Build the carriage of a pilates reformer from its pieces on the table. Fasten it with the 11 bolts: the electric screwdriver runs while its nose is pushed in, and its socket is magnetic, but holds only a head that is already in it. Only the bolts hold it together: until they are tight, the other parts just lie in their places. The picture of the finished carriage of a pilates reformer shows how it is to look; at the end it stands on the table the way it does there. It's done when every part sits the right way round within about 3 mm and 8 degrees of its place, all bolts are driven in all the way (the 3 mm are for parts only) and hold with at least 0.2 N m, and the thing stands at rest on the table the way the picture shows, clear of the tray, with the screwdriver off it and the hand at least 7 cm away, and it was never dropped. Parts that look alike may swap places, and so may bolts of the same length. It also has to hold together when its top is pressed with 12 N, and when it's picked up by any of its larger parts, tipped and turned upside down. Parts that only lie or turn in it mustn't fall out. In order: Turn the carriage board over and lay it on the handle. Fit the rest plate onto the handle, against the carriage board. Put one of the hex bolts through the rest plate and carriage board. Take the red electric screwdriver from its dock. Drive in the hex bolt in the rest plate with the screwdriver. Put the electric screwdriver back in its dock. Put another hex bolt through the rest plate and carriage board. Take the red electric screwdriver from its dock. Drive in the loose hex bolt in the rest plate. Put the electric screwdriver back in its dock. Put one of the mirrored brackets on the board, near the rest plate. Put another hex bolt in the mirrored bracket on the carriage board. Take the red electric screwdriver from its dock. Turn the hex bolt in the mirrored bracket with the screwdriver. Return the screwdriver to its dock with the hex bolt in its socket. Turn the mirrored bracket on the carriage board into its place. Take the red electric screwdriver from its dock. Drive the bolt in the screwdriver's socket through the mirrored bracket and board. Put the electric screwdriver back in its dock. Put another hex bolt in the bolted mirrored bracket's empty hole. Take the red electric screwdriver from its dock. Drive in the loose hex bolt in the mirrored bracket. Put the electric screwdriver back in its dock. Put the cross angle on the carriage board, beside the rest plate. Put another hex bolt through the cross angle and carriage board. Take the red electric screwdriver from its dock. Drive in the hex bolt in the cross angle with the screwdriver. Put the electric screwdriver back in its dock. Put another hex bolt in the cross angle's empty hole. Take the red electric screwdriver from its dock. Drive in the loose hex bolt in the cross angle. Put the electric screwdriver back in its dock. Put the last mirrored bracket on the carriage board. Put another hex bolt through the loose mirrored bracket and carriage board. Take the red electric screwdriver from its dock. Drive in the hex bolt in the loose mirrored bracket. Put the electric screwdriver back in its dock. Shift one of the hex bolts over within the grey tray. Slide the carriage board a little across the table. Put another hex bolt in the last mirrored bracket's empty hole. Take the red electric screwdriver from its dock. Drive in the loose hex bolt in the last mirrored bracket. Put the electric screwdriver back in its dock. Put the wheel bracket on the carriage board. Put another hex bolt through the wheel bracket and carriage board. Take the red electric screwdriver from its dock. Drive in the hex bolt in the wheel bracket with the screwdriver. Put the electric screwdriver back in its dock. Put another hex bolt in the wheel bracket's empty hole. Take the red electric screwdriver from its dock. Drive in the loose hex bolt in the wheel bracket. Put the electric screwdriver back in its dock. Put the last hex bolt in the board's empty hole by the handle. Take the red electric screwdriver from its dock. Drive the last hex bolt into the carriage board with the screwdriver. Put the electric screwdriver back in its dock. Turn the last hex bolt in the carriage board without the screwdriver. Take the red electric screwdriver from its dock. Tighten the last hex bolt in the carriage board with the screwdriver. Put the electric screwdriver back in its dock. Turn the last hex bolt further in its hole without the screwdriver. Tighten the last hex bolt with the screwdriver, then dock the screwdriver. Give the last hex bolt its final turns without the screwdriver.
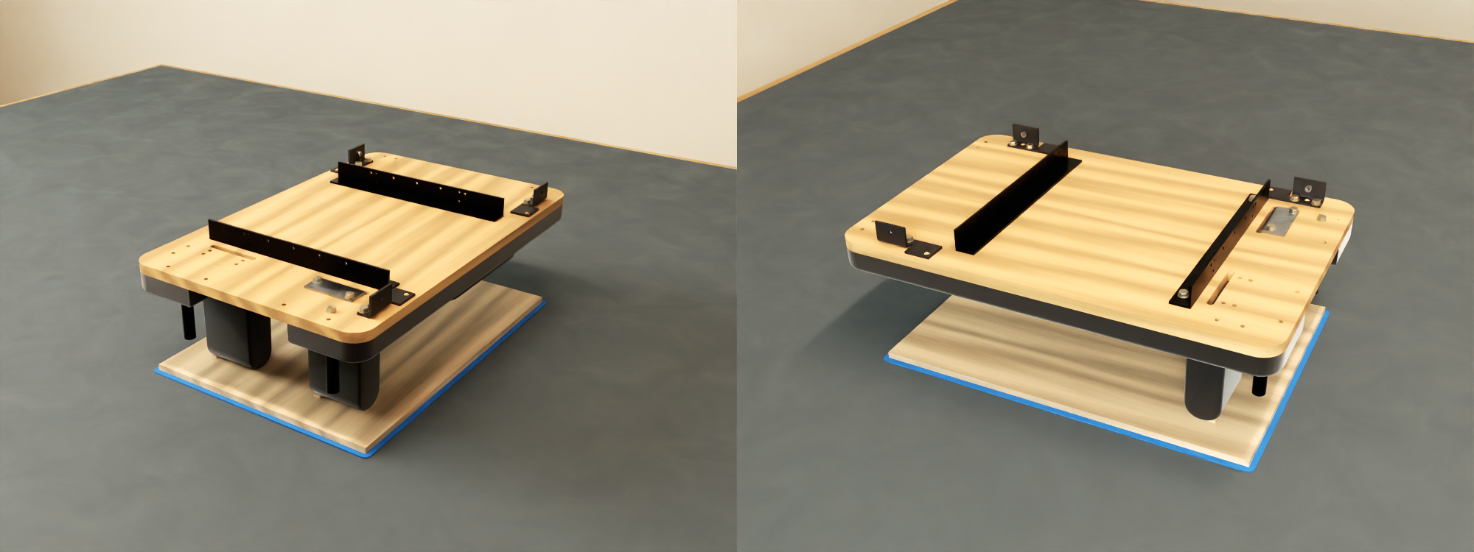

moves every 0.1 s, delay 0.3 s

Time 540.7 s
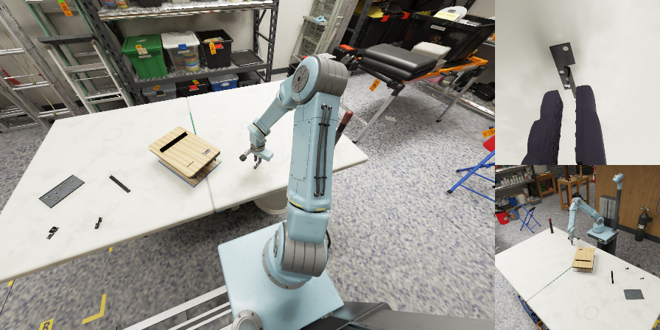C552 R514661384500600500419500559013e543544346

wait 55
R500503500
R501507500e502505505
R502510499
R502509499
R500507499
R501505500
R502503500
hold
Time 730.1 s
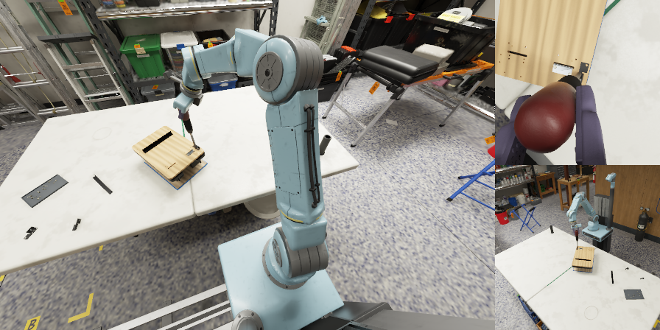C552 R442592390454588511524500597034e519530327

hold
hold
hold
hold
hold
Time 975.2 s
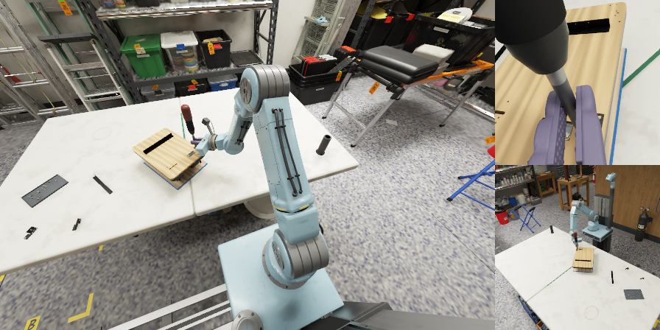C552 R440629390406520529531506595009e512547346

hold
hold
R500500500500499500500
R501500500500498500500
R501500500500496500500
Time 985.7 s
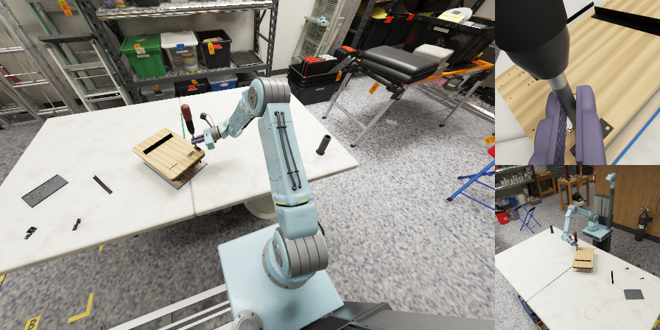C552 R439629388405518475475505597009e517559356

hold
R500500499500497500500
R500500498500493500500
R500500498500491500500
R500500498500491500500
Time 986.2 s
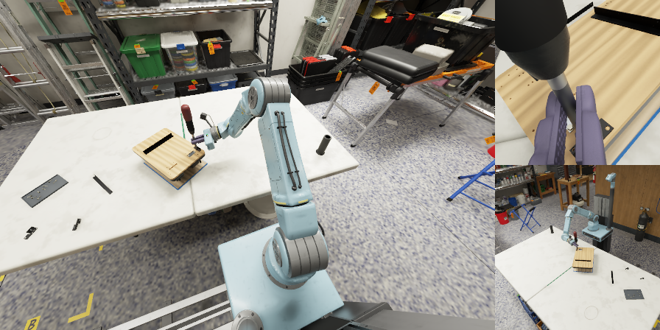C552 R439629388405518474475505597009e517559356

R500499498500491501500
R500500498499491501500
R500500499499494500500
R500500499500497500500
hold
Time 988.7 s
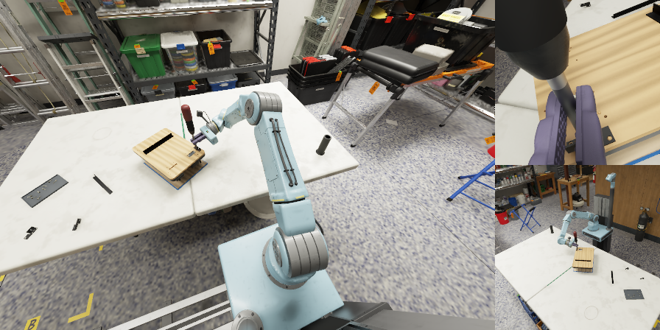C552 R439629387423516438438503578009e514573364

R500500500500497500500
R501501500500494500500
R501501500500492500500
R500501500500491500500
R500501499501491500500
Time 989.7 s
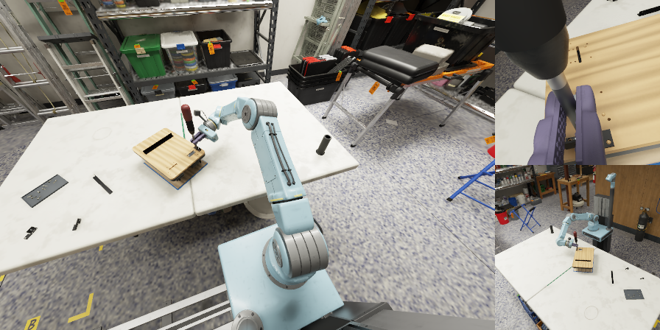C552 R439629387436516425424502565009e512580366

hold
hold
hold
hold
hold
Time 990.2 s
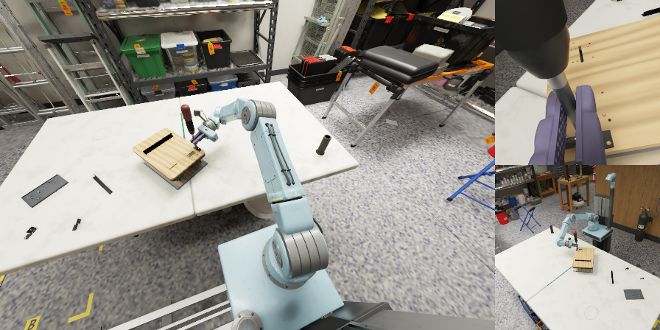C552 R439629387437516424423502564009e511581367

R500500500501497500500
R500500499501495500500
R500500499500494500500
R500500499500493500500
R500500499500493500500
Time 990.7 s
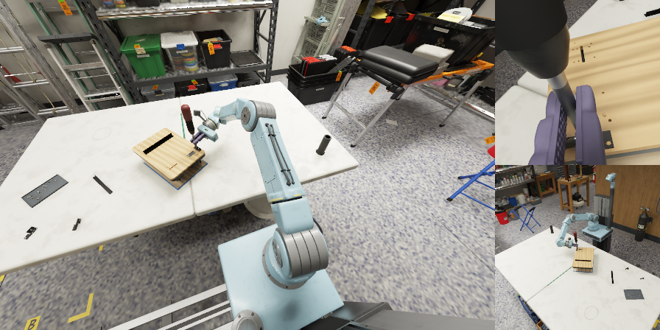C552 R439629386439516422421501562009e511582367

R500500500500495500500
R500500500500497500500
hold
hold
hold
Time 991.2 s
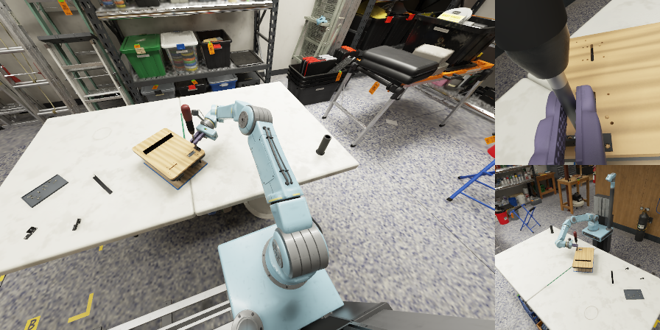C552 R440629386448516416415501553009e509587368

hold
hold
hold
hold
hold
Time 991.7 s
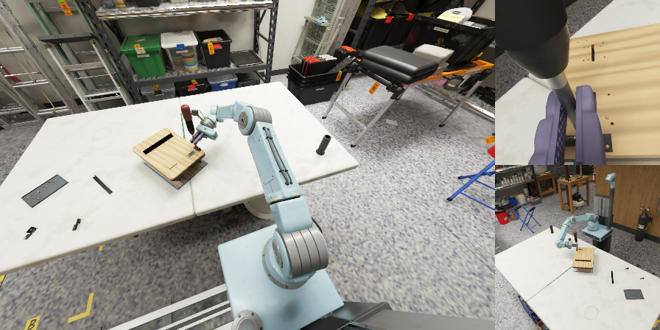C552 R440629386448516416415501552009e509588368

hold
hold
hold
R500500501500500499500
hold
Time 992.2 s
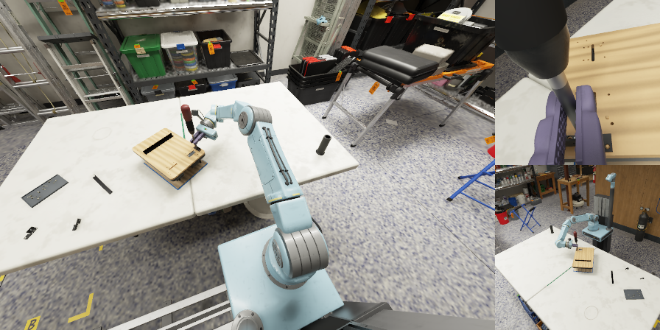C552 R440629386448516416415501552009e509588368

hold
hold
hold
hold
hold
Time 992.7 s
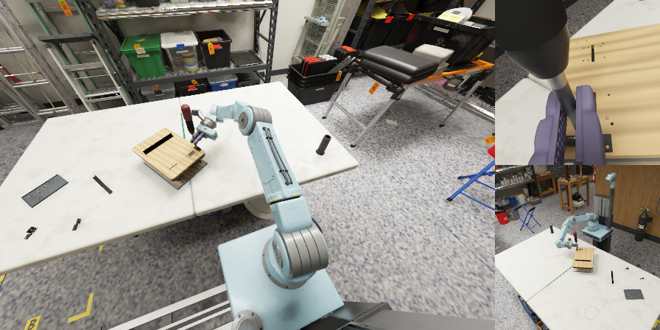C552 R439629386448516416415501552009e509588368

hold
hold
hold
hold
hold
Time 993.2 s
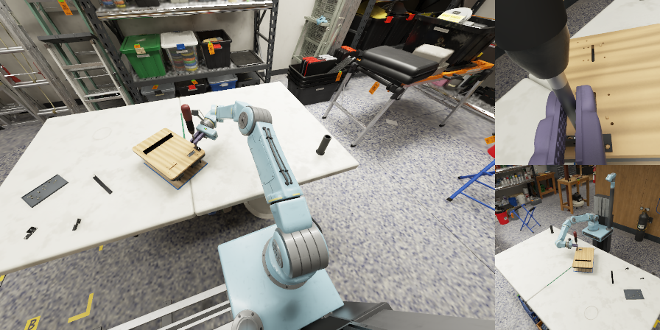C552 R440629386448516416415501552009e509588368

hold
hold
hold
R500500500
hold
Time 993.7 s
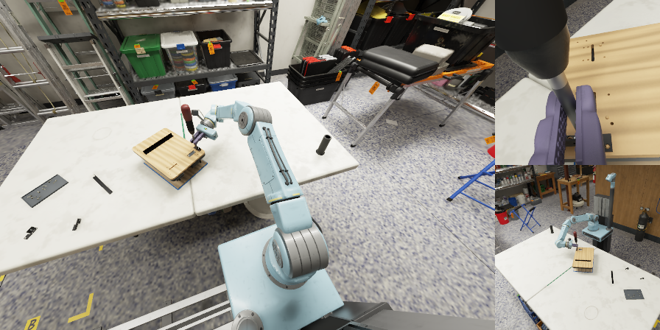C552 R440629386448516416415501552009e509588368

hold
hold
hold
hold
hold
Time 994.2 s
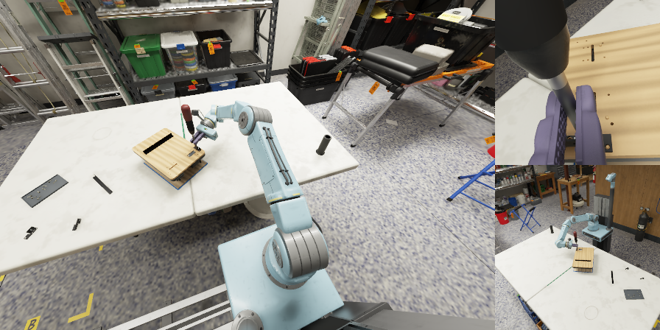C552 R440629386448516416415500552009e509588368

hold
hold
hold
hold
hold
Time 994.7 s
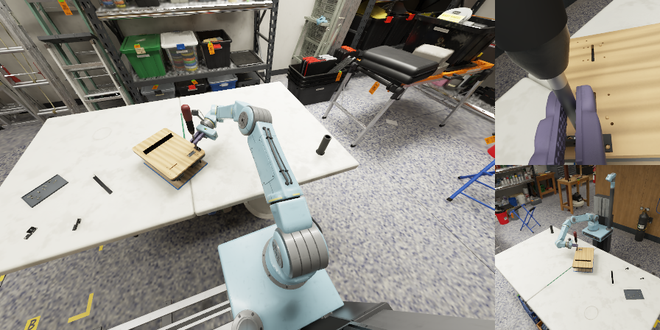C552 R439629386448516416415501552009e509588368

hold
hold
hold
hold
R500500500500500500515
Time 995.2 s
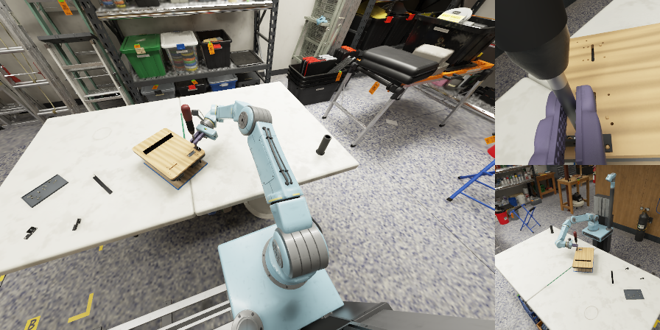C552 R439629386448516416415501552009e509588368

hold
R500500500500500499500
R500500500
hold
R499500500
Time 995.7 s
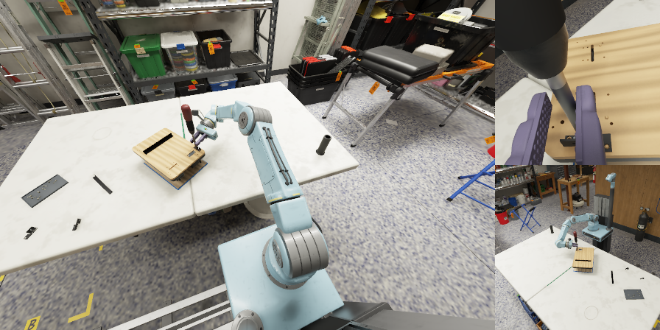C552 R439629386448516416415500552024e509588368

R498500501
R498500503
R500499506
R504497510
R506497513
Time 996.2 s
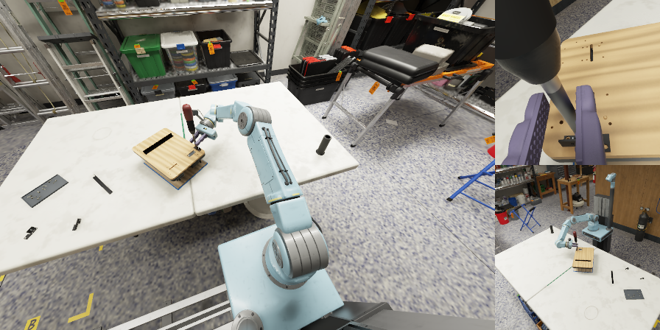C552 R439629387449516416415501552024e508588368

R508497514
R507498513
R507498512
R504500508
R502499503
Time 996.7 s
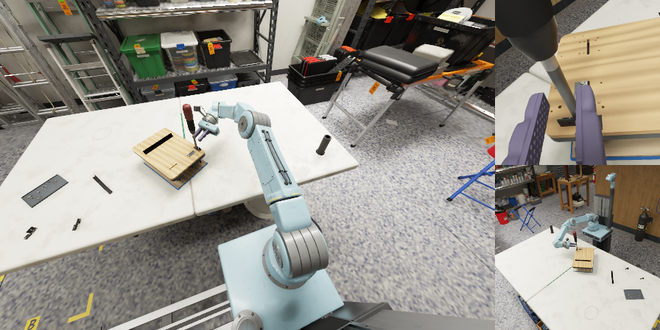C552 R442627393449516416415501552024e508593369

hold
hold
hold
hold
hold
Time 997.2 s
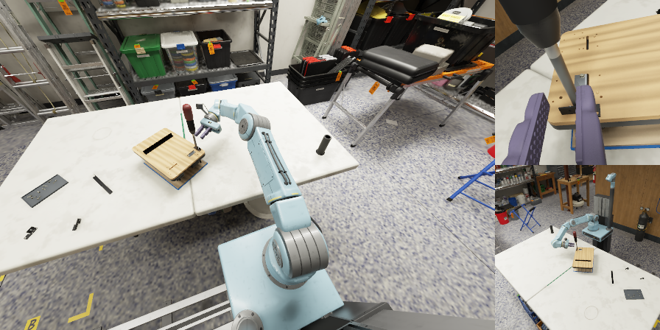C552 R443627395449516416415501552024e509597370

hold
hold
hold
hold
hold
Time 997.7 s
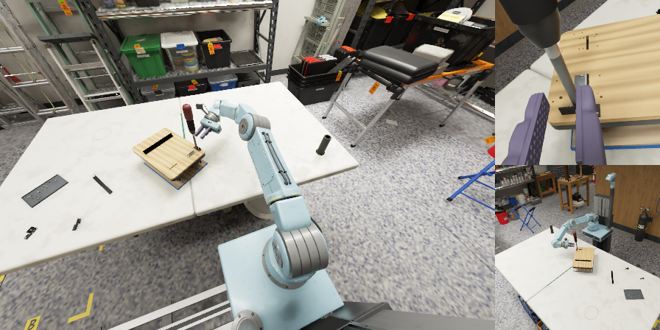C552 R443627395449516416415501552024e509597370

hold
hold
hold
hold
hold
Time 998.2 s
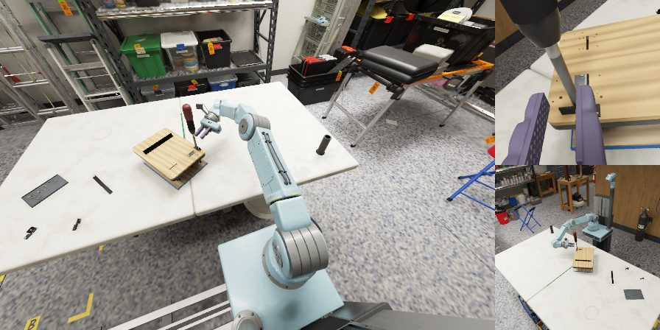C552 R443627395449516416415501552024e509597370

hold
hold
hold
hold
hold
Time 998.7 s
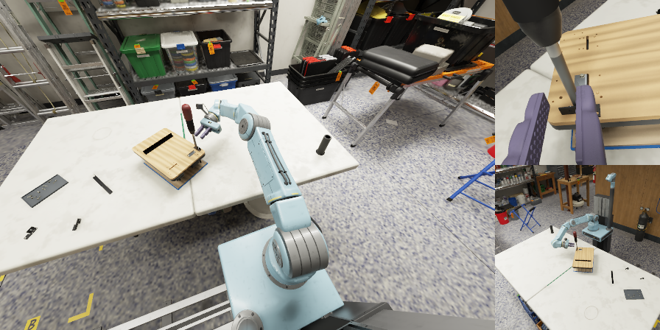C552 R443627395449516416415501552024e509597370

hold
hold
hold
hold
hold
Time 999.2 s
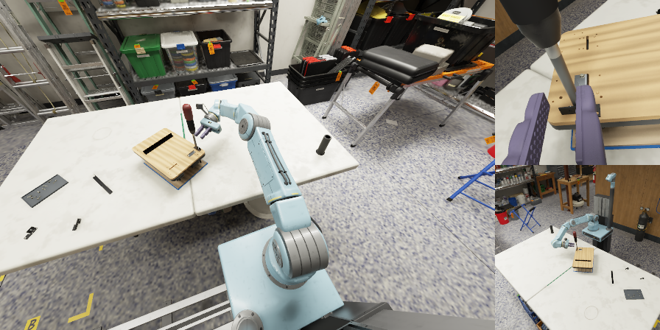C552 R443627395449516416415501552024e509597370

hold
hold
hold
hold
hold
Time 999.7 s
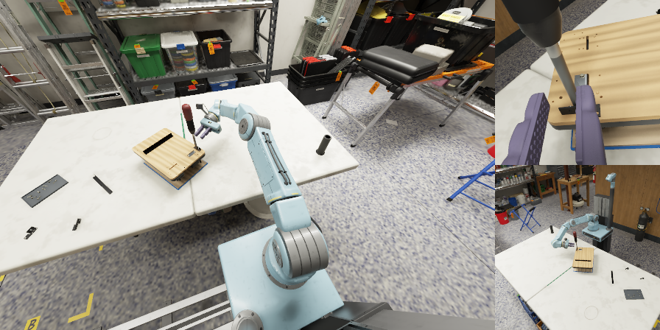C552 R443627395449516416415501552024e509597370

hold
hold
hold
hold
hold
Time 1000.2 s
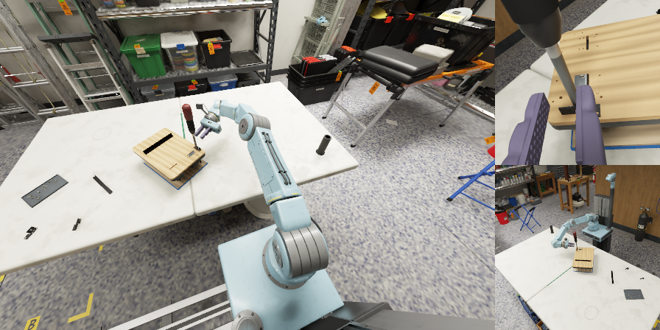C552 R443627395449516416415501552024e509597370

hold
hold
hold
hold
hold
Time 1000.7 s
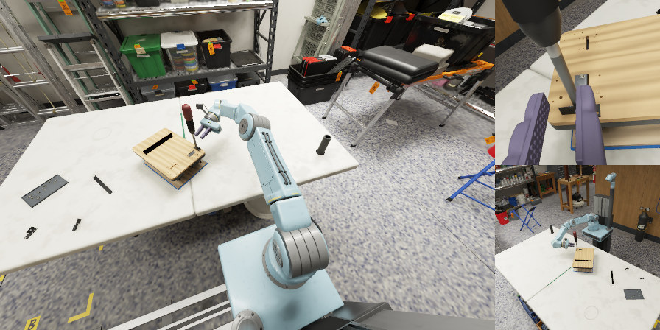C552 R443627395449516416415501552024e509597370

hold
hold
hold
hold
hold
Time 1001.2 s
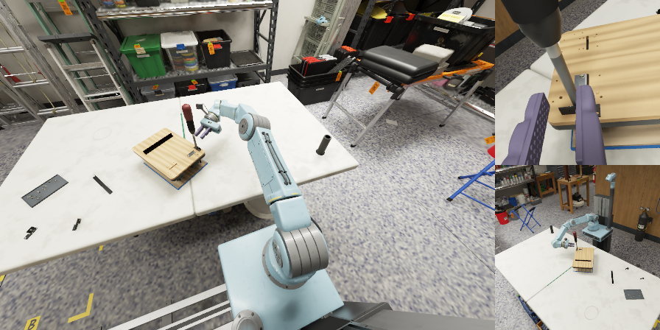C552 R443627395449516416415501552024e509597370

hold
hold
hold
hold
hold
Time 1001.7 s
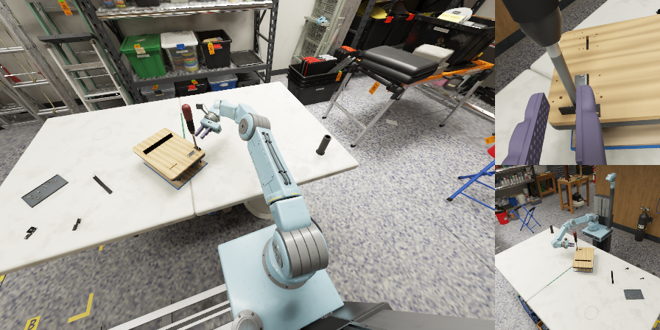C552 R443627395449516416415501552024e509597370

hold
hold
hold
hold
hold
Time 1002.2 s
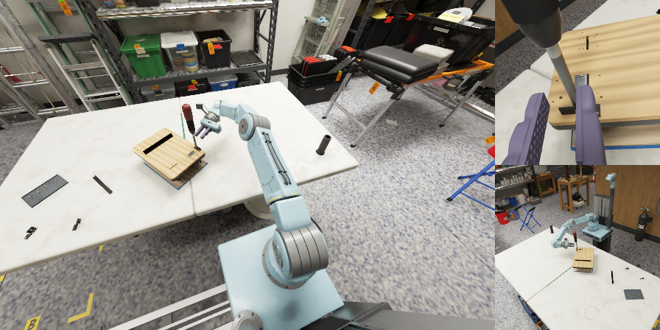C552 R443627395449516416415501552024e509597370

hold
hold
hold
hold
hold
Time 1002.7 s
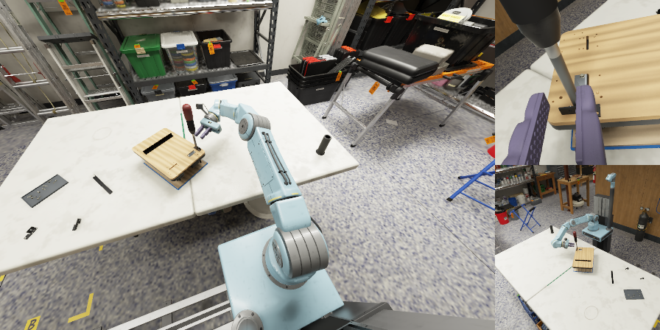C552 R443627395449516416415501552024e509597370

hold
hold
hold
hold
hold
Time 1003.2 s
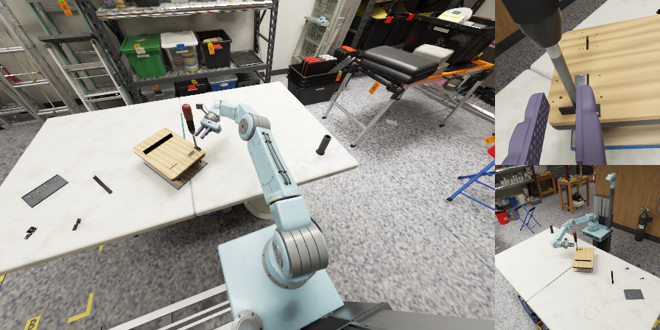C552 R443627395449516416415501552024e509597370

hold
hold
hold
hold
hold
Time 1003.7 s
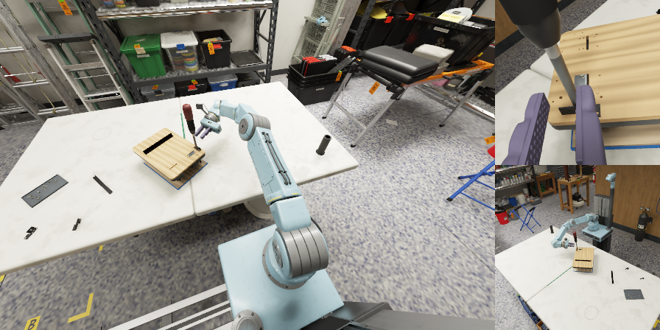C552 R443627395449516416415501552024e509597370

hold
hold
hold
hold
hold
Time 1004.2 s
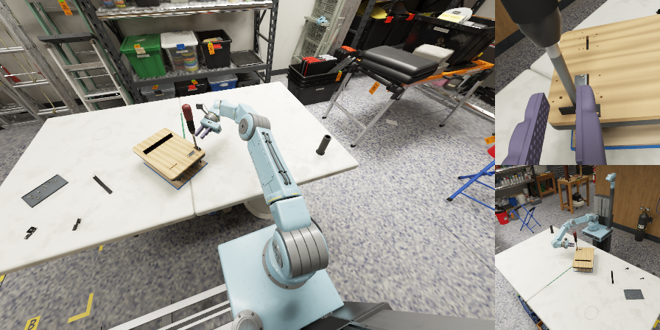C552 R443627395449516416415501552024e509597370

hold
hold
hold
hold
hold
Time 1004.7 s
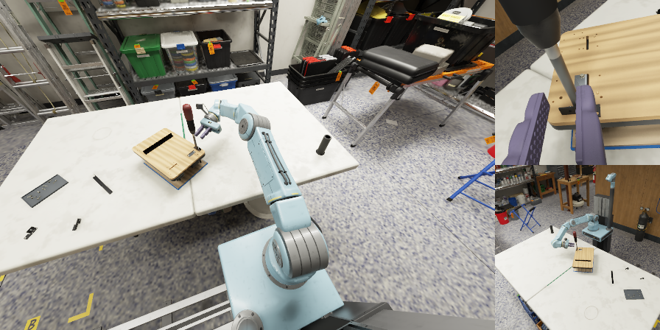C552 R443627395449516416415501552024e509597370

hold
hold
hold
hold
hold
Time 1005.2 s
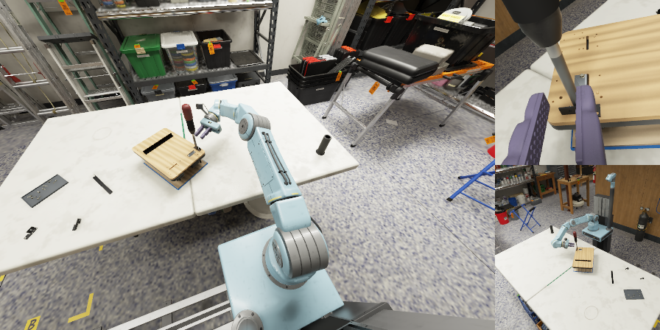C552 R443627395449516416415501552024e509597370

hold
hold
hold
hold
hold
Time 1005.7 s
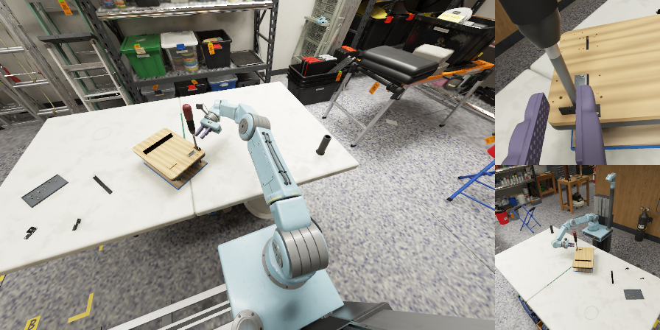C552 R443627395449516416415501552024e509597370

hold
hold
hold
hold
hold
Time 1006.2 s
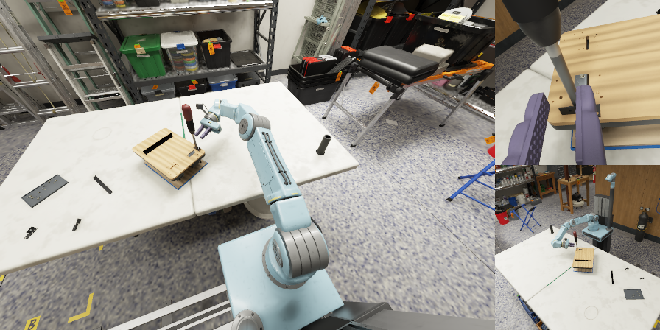C552 R443627395449516416415501552024e509597370

hold
hold
hold
hold
hold
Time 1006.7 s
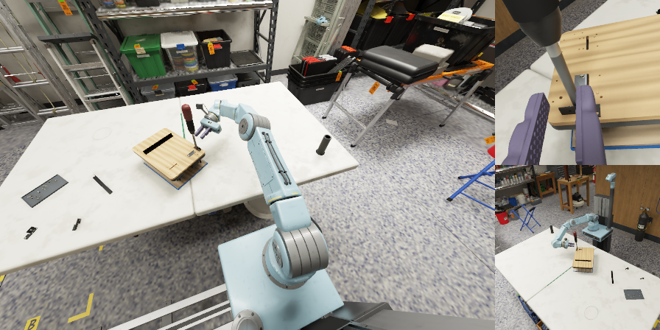C552 R443627395449516416415501552024e509597370

hold
hold
hold
hold
hold
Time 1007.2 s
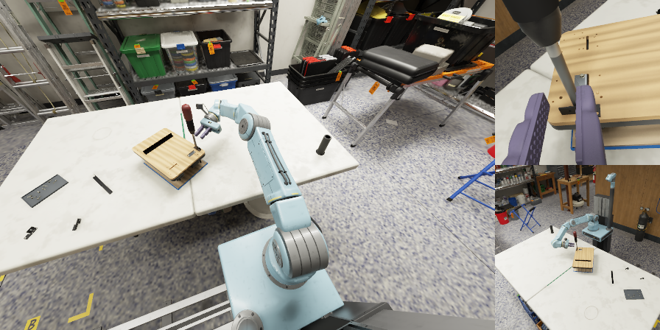C552 R443627395449516416415501552024e509597370

hold
hold
hold
R500499501501500500528
R501494502505500498500
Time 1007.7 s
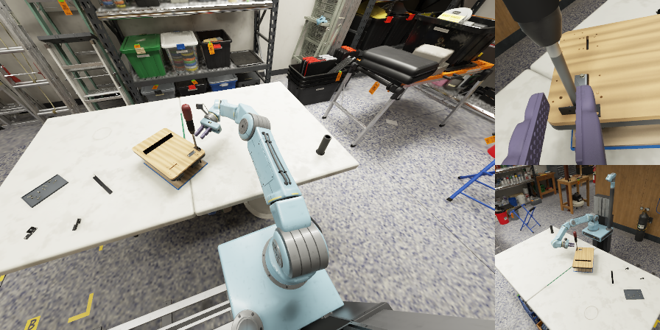C552 R443627395449516416415501552024e509597370

R502487503509500495500
R503479505514500491500
R504473508519500488500
R505465510524499486500
R506461512528499485500
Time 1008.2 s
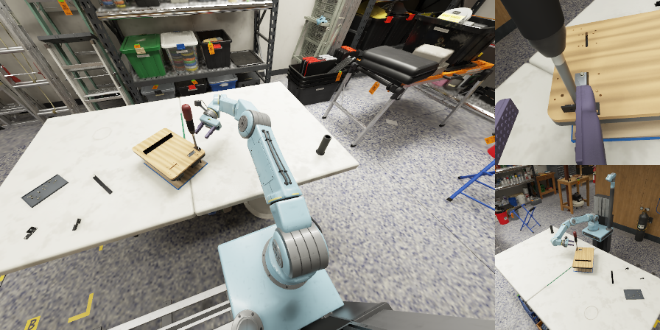C552 R444623396450527418415500552052e508593369

R506459511530497486500
R505458509531494488500
R501458506530489491500
R499459503529485493500
R497461502527482494500
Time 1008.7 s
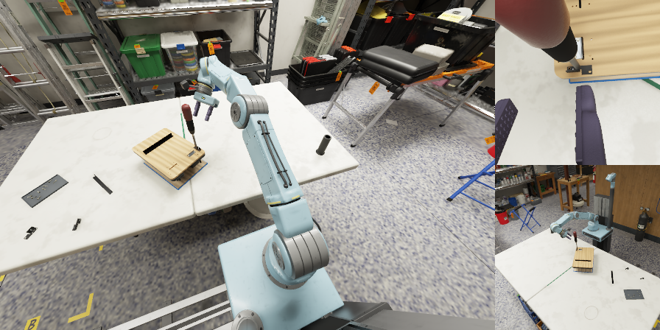C552 R447603402465574443413497549052e503573361

R496464501525479494500
R495468499522475494500
R496473494518473495500
R496485491511470498500
R496494487506467500500
